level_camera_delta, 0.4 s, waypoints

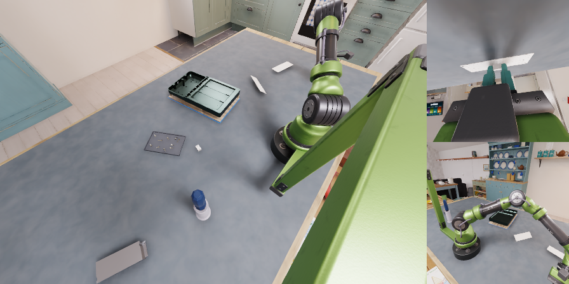R 631 513 692, 43 77 -47, 74 0 67, 17. Camera 533, 0 84 55, 100 0 0

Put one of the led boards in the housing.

R484478499500500500483
